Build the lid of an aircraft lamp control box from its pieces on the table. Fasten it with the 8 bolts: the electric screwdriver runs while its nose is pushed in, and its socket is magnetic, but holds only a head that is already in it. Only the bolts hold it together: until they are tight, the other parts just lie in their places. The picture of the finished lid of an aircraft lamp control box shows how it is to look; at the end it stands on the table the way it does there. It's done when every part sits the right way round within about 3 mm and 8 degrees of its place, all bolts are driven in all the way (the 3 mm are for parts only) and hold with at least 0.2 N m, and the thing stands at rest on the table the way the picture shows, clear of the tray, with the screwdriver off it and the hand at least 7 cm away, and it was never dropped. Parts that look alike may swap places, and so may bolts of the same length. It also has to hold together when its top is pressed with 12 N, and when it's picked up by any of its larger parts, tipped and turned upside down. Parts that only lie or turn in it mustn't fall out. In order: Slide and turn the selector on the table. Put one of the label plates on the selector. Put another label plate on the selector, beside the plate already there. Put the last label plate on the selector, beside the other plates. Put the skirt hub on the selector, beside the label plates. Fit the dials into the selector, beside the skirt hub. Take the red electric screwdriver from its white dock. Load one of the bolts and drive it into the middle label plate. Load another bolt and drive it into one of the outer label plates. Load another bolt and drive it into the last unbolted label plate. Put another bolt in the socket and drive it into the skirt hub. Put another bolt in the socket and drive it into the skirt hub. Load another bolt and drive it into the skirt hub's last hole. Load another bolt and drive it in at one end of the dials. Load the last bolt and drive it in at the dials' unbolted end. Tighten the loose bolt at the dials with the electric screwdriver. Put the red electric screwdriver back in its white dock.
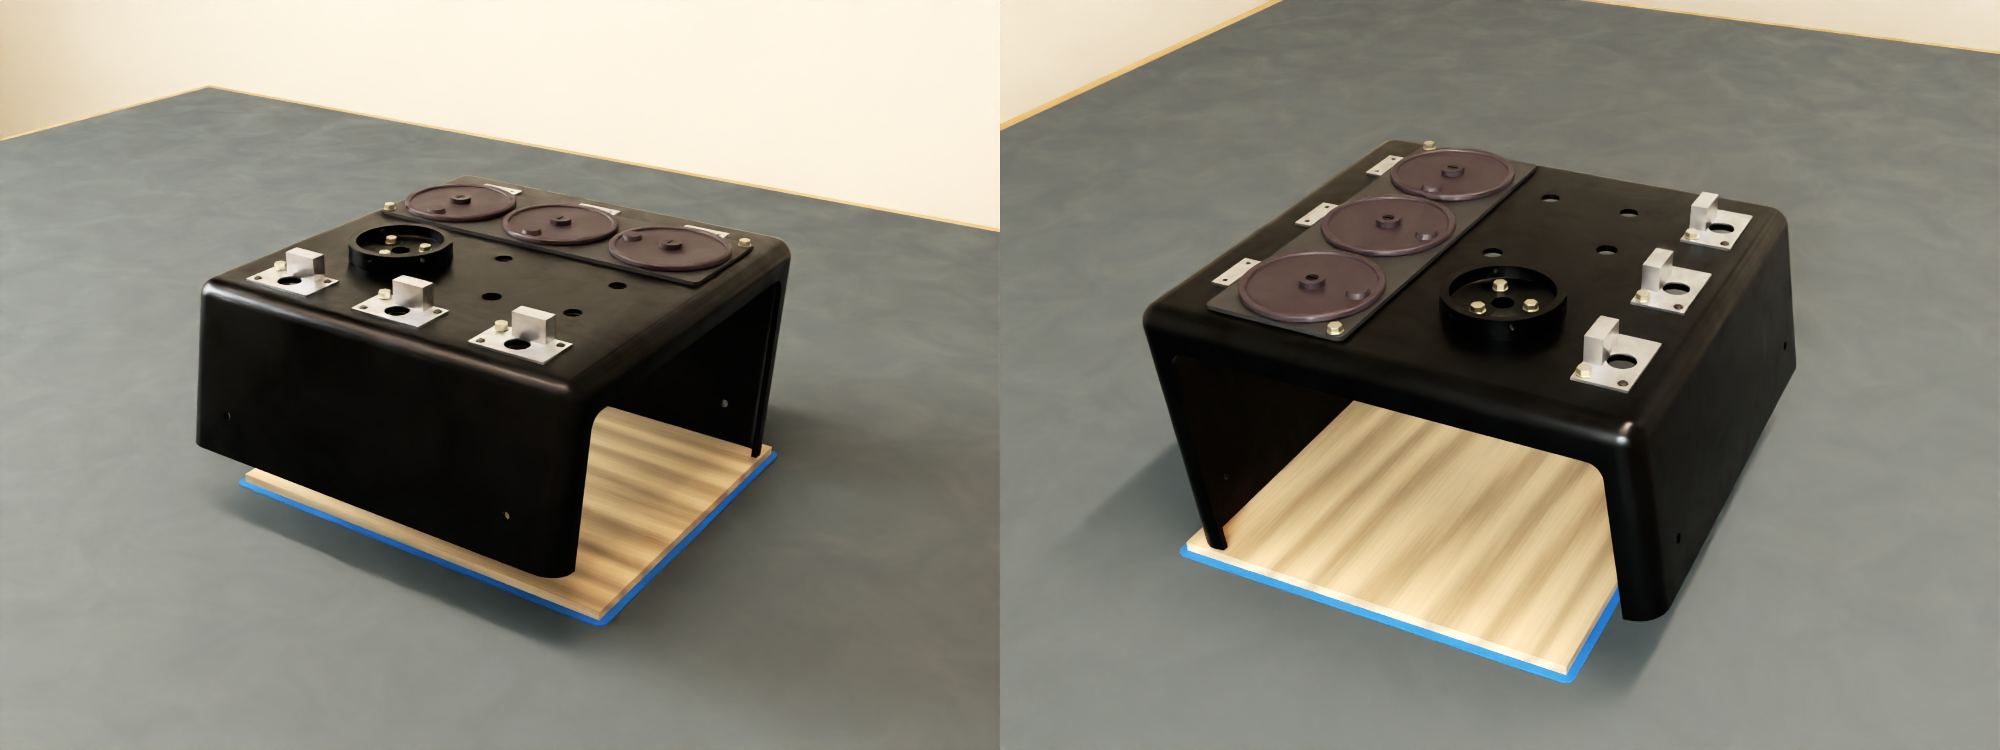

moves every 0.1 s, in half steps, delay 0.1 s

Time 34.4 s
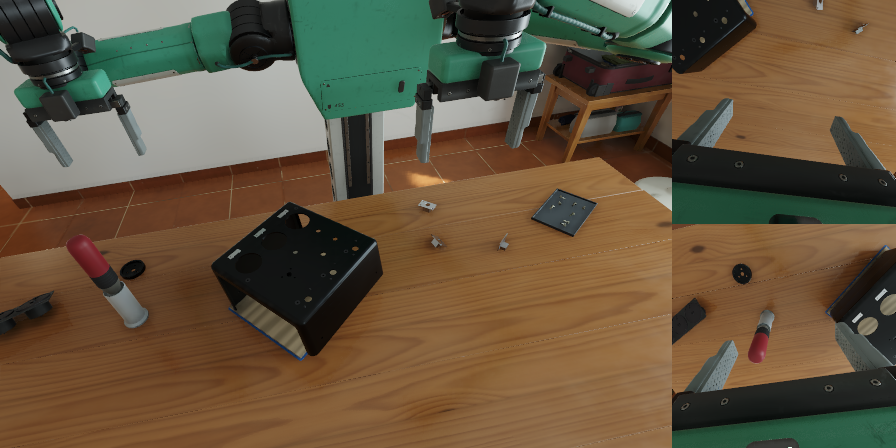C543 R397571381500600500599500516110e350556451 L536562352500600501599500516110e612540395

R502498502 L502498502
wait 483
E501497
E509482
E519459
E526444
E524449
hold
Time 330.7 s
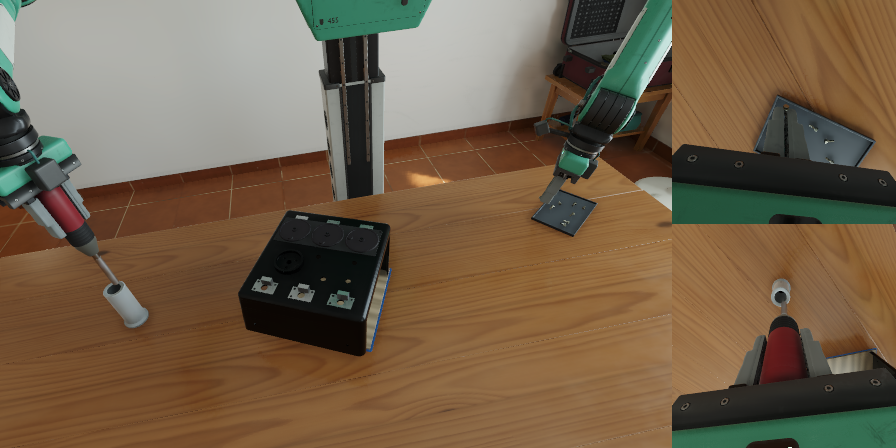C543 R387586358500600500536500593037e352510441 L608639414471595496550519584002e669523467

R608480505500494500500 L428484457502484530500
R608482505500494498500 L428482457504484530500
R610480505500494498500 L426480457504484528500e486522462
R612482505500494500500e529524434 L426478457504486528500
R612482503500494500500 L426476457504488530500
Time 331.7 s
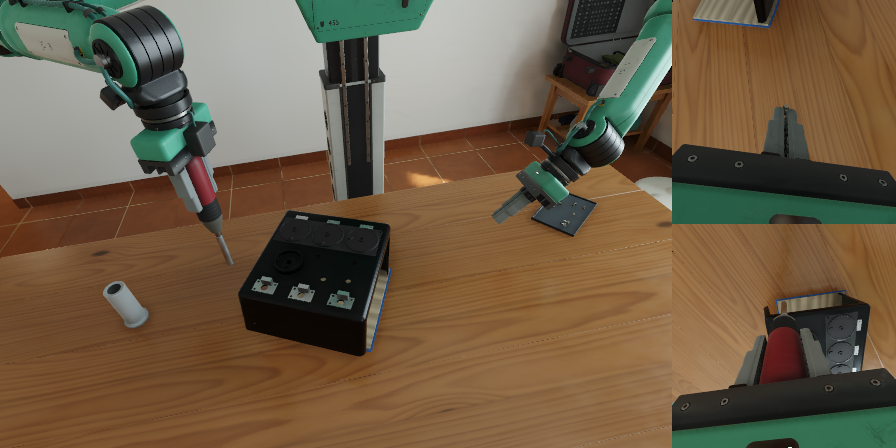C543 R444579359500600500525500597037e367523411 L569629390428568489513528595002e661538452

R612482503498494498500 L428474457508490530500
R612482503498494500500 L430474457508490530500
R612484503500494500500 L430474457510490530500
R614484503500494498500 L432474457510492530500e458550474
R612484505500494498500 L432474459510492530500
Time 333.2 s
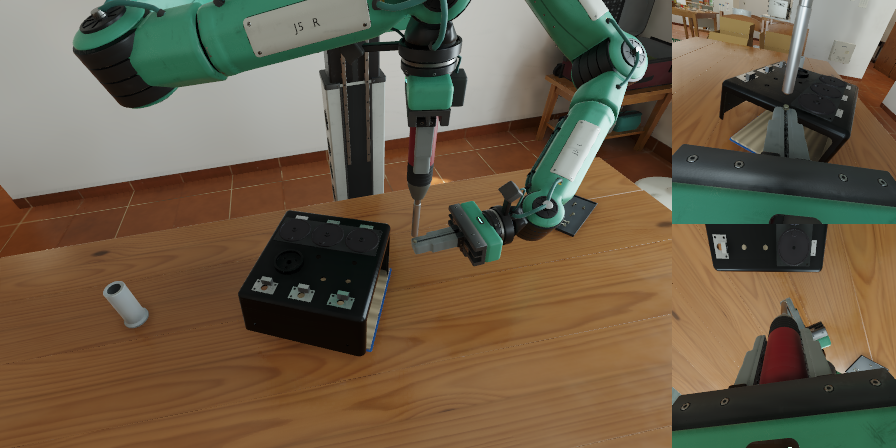C543 R523570360500600500511500599037e432529371 L522613360402509485485500599002e628572437

hold
hold
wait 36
R498496502
R496498502
R494502502
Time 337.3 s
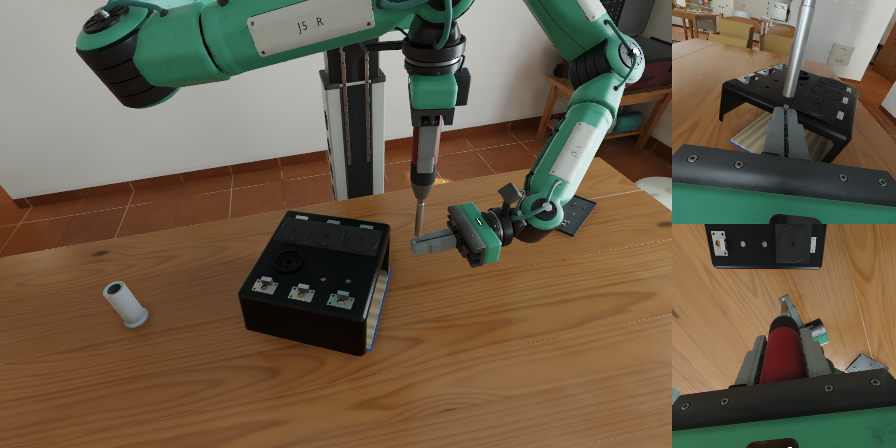C543 R524570360501600500511500599037e432529371 L522613360401508485485500599002e628572437

R492508502
R492510502
R494508502
R498504502 L498496502
R500504502
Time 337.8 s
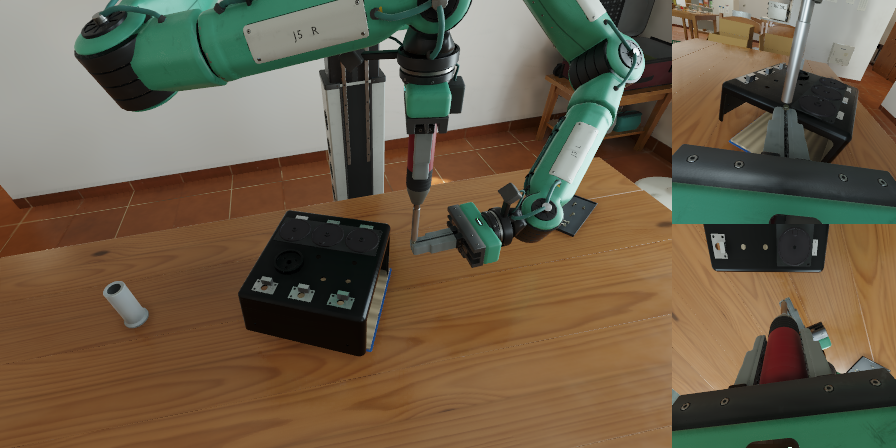C543 R522572360501600500511500599037e431531372 L522613360401508485485500599002e628572437

R500504504
R498504504
R498506504
R498506504
R498506504
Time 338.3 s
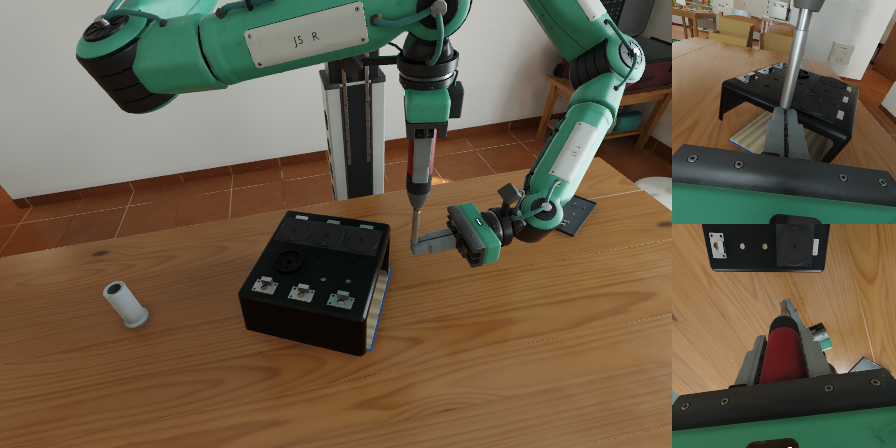C543 R523574360501600500511500599037e431531372 L522613360402509485485500599002e628572437

R500506502
R500506502
hold
hold
R498504504
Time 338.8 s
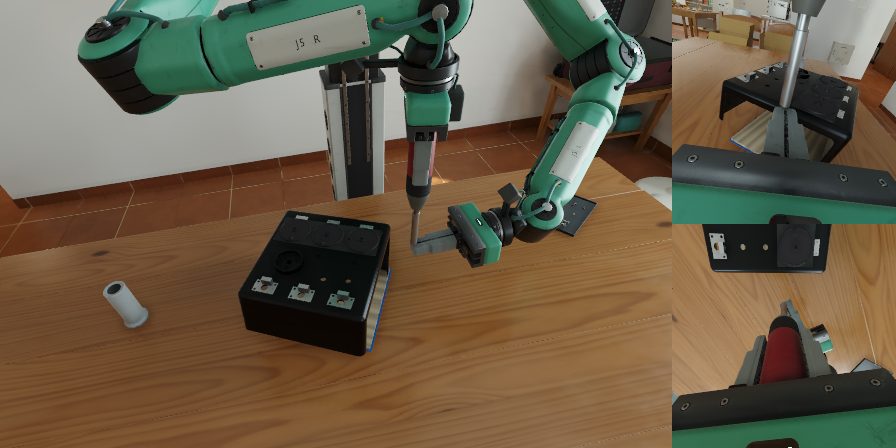C543 R523575360500600500511500599037e431532372 L522614360402509485485500599001e628572437

R498502504
R498498504
R500494504
hold
hold
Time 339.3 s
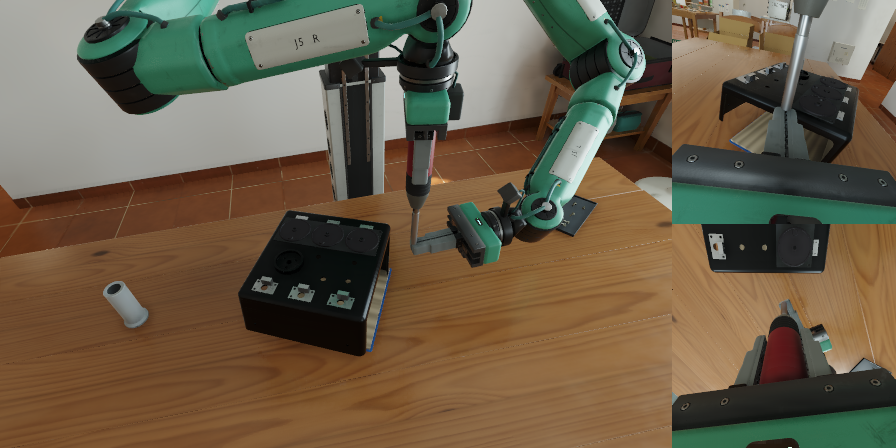C543 R522574360500600500511500599037e431532372 L522613360402509485485500599001e628572437

hold
hold
hold
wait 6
R498498502
hold
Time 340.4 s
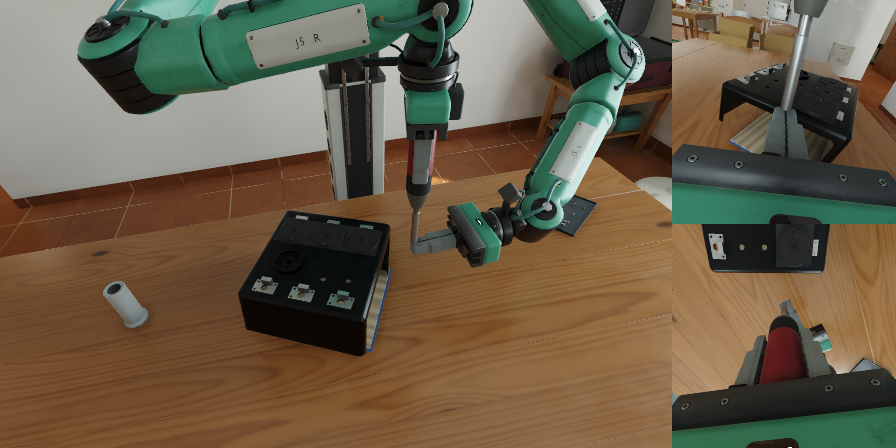C543 R523574360500600500511500599037e431532372 L522613360402508485485500599001e628572437

R498496502 L498498502500500500514
L498498502500500500507
hold
hold
hold
hold
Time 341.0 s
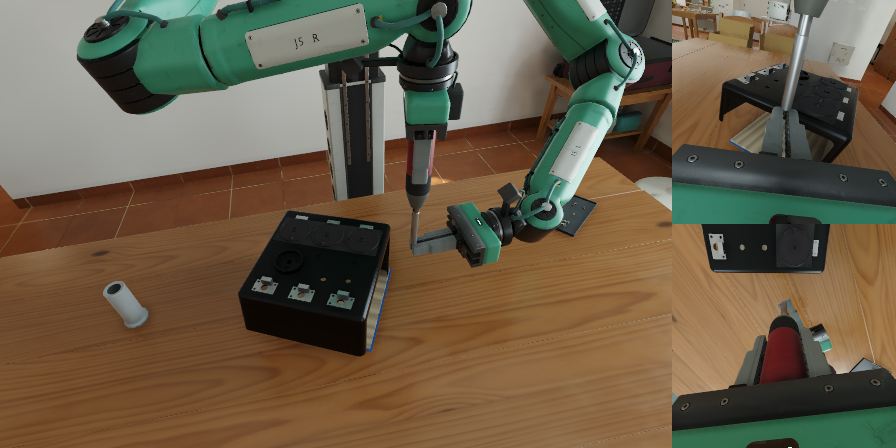C543 R522574360501600500511500599037e431532372 L522613360402508485485500599006e628572437

hold
R500492502
R500486502
R498480502
R498480502e500486496
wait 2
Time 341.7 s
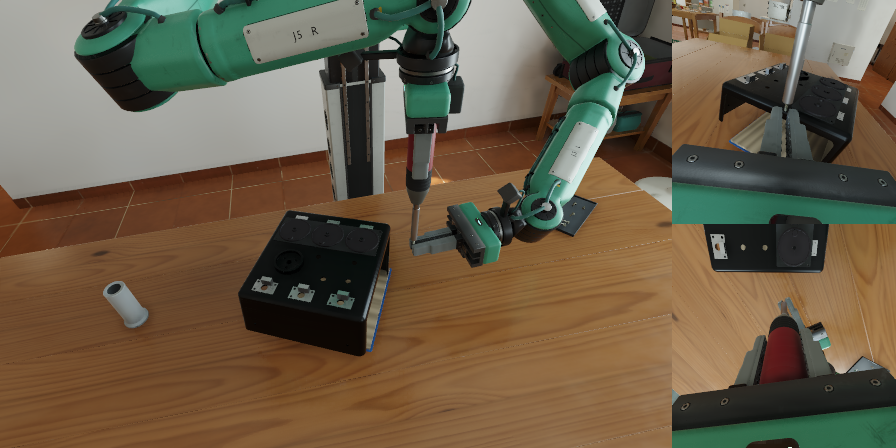C543 R522572360501600500511500599037e431530372 L522613360402508485485500599006e628572437

L500498502
hold
hold
hold
hold
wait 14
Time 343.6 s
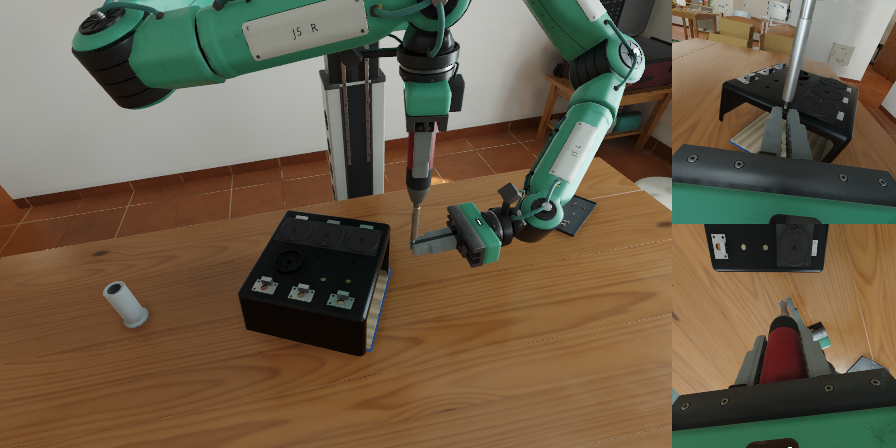C543 R522571360501600500511500599037e431530371 L522613360402508485485500599006e628572437

hold
hold
hold
hold
hold
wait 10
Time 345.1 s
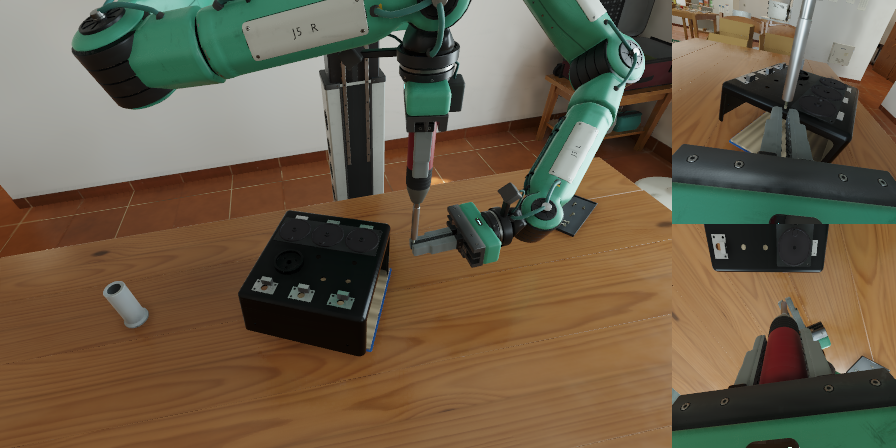C543 R522571360501600500511500599037e431530371 L522613360402508485485500599006e628572437

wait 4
R498494502 L502498504
R498490502 L508498504
R494488502 L518496506500500498505
R478490498 L534498508502500498500
R456494492 L554502519506498492500e540474510
R436496485 L570514537516498482500
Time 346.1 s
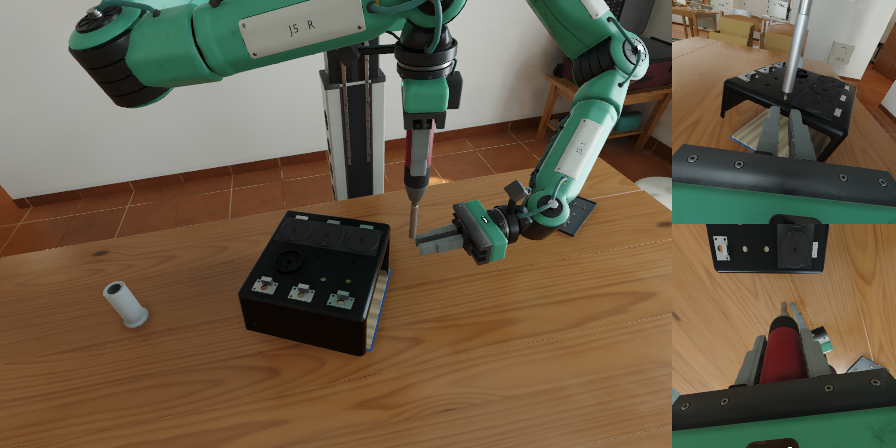C543 R521570359501600500511500599037e429529372 L526613360402509485485499599011e630571438

R426496483 L582520553526496472500
R422498481 L587526561532494466500
R420500481 L591528561532492464500
R420502481 L591530563530490464500e562410511
R422500481e438490525 L589530565530488464500
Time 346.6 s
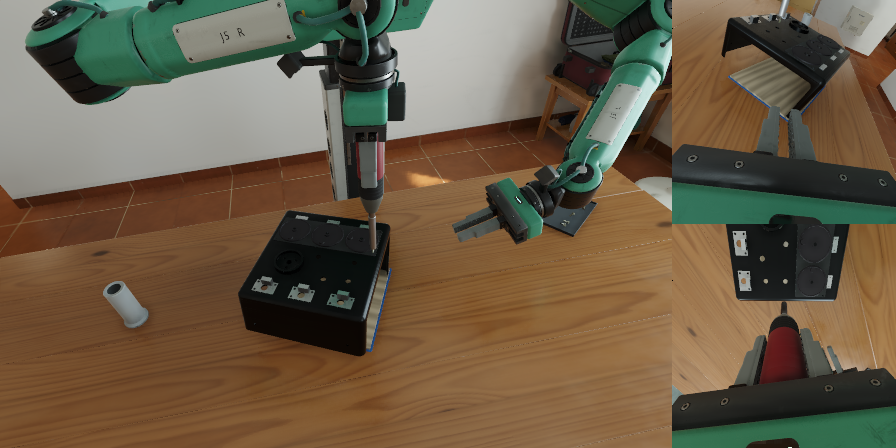C543 R502571354501600500511500599037e412529377 L547619373408536485478482596011e649554444

R420498481 L587528565530486462500
R420496481 L587526565530486462500
R420498481 L587524565528484464500
R424500481 L591524563526482462500
R432506483 L593528563526480462500e514422494
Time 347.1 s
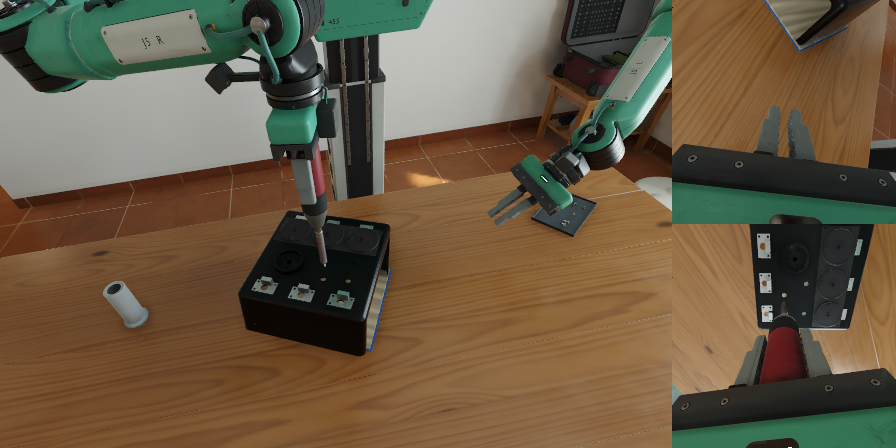C543 R482572349501600500511500599037e396527385 L570627389426567488457468584011e661530447

R444512487 L595530565524480462500e512440504
R468516494 L595530567522478462500e514458518
R488514500 L593528565520476460500e516476532
R500510502 L593524563520476460500e519496552
R500504500 L595522563518476460500e521512570
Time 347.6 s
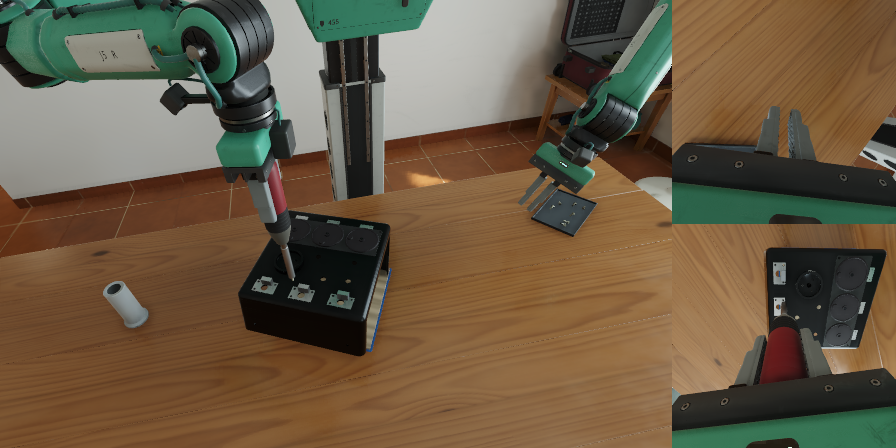C543 R470576346501600500511500599037e388527390 L595634406454589492431471566011e666516452

L595522563514474460500e519522576
R500496502e502496496 L593522563512474460500e513524572
L583520557510474462500
L574516549508478468500
L552510532504486478500
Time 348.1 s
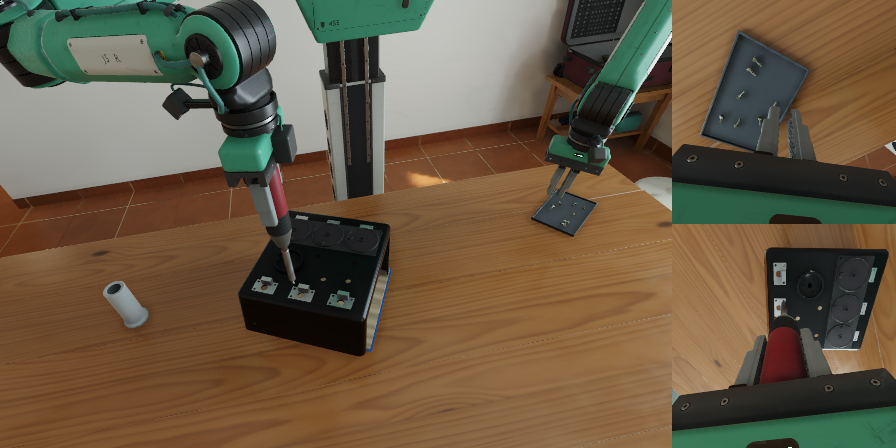C543 R471576346501600500511500599037e388527390 L619640422488599498411491545011e670519471

L532506522502492486500
L512502512500496492500
hold
hold
hold
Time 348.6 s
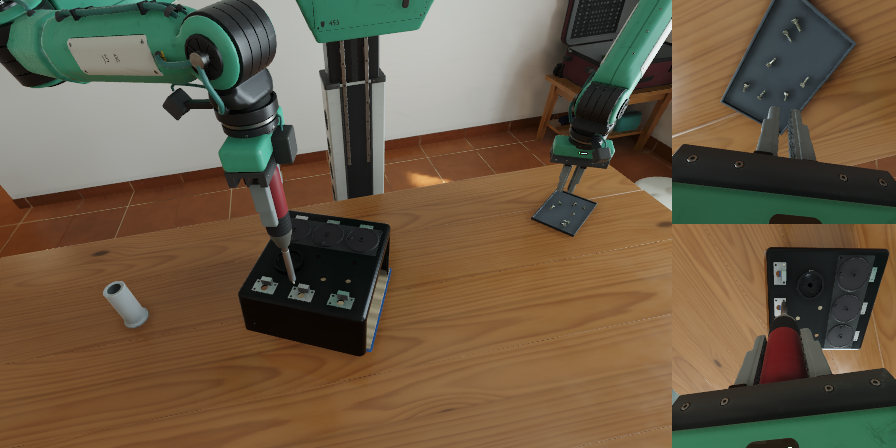C543 R471577345501600500511500599037e388527390 L627642427500600499407501538011e671520474

hold
hold
hold
hold
hold
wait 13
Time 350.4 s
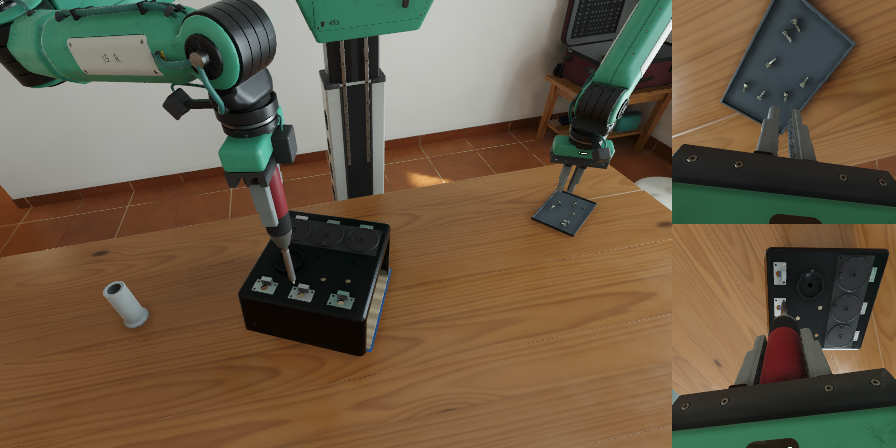C543 R471577345501600500511500599037e388527390 L627642426500600499407501538011e671520474

hold
hold
hold
hold
hold
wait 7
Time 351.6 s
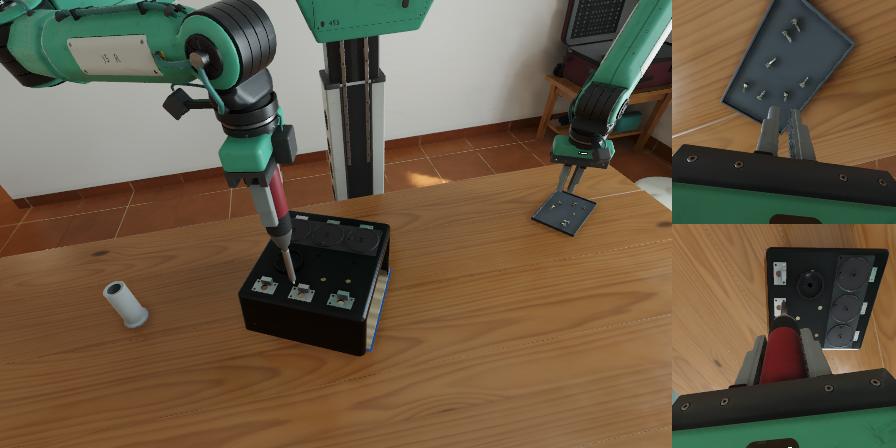C543 R471577345501600500511500599037e388527390 L627642426500600499407501538011e671520474

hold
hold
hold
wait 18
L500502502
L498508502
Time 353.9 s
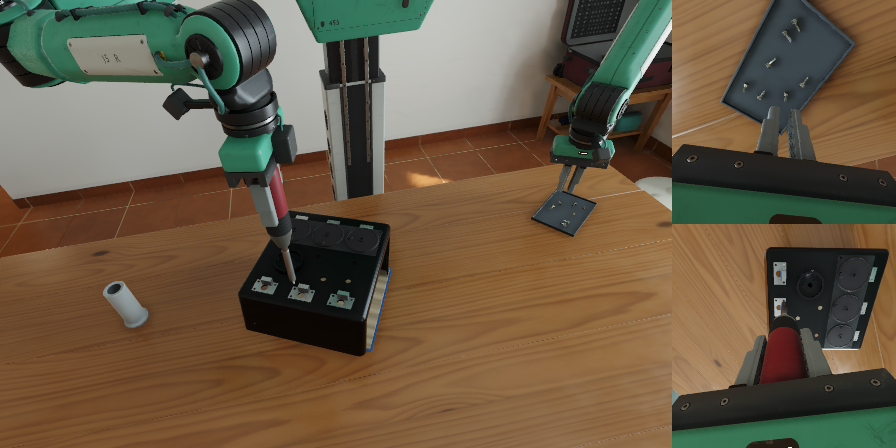C543 R471577345501600500511500599037e388527390 L627642426500600499407501538011e671520474

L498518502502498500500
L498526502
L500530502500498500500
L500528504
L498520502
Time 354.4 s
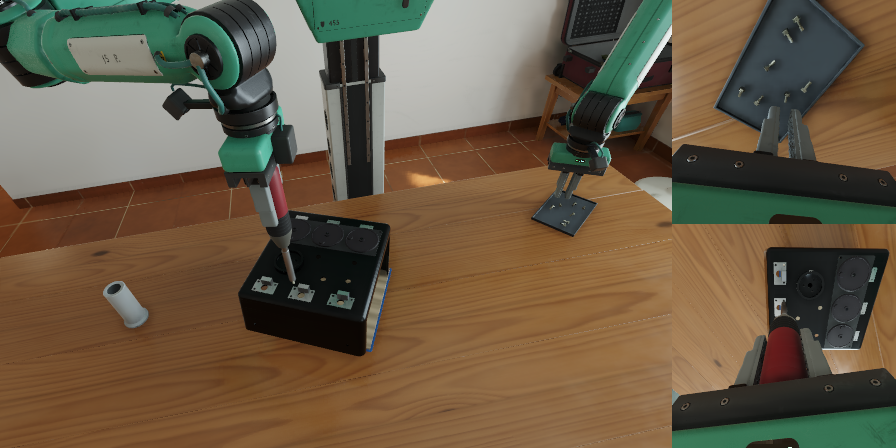C543 R471577345501600500511500599037e388527390 L627647427500600500407500537011e670522471

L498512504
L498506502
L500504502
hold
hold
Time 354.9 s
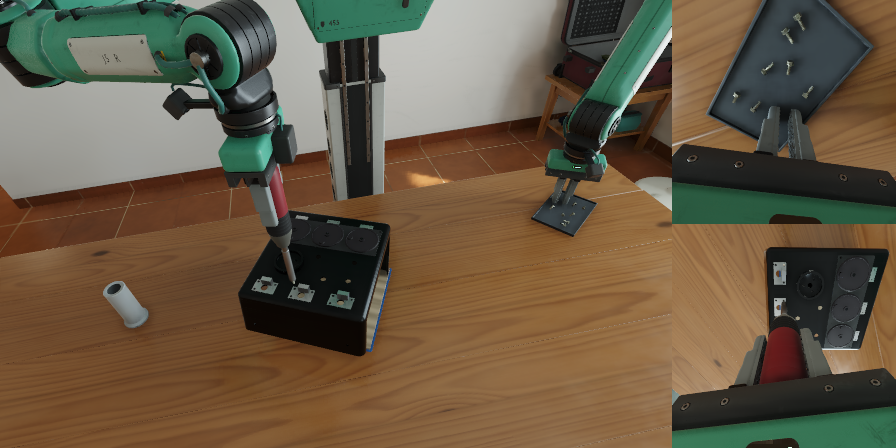C543 R471577346501600500511500599037e388527390 L627651427500600500407500537011e669524469

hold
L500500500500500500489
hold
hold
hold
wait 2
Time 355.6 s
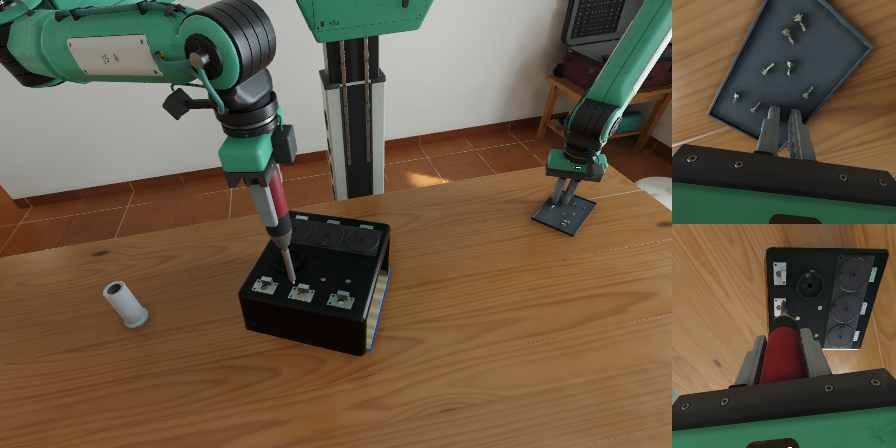C543 R471577346501600500511500599037e388527390 L627651427500600500407500537007e669524469

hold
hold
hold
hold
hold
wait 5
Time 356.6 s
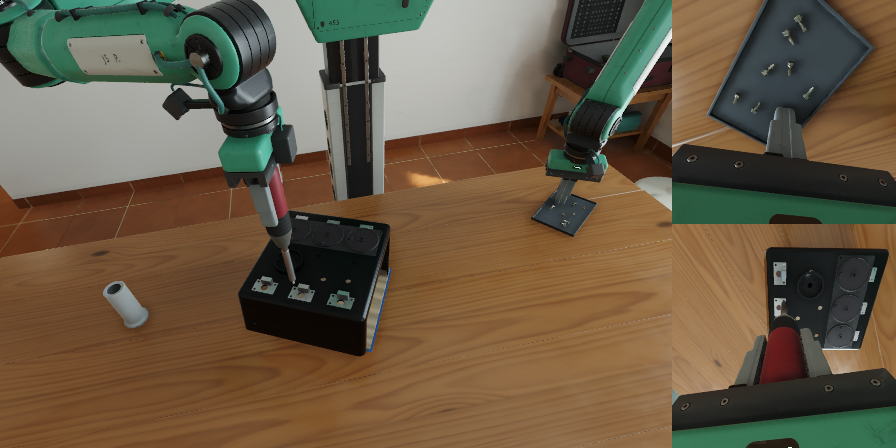C543 R471577346501600500511500599037e388527390 L627651426500600500407500537000e669524469

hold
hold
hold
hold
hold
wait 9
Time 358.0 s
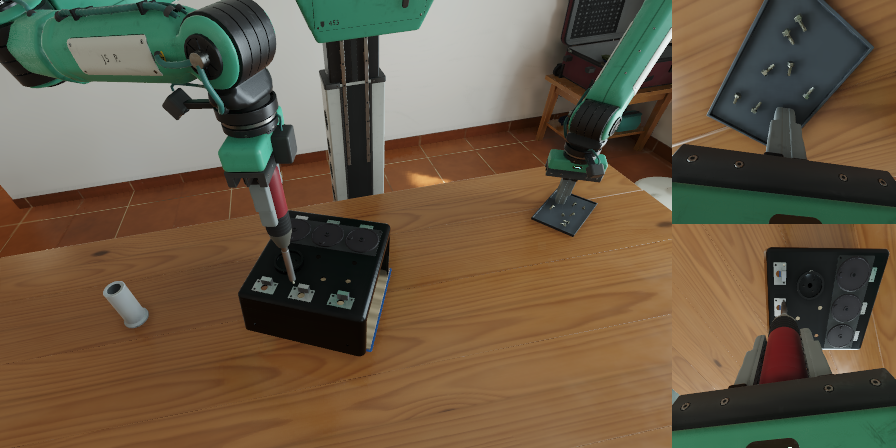C543 R471577346501600500511500599037e388527390 L627651426500600500407500537000e669524469

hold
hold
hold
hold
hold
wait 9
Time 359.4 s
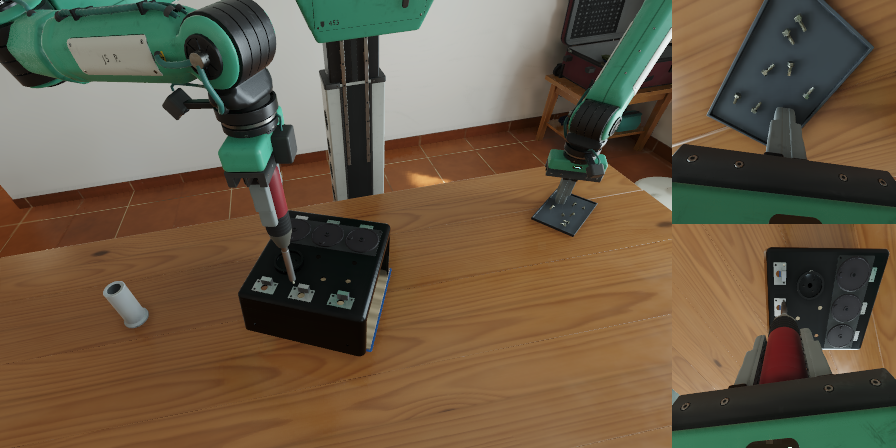C543 R471577346501600500511500599037e388527390 L627651426500600500407500537000e669524469

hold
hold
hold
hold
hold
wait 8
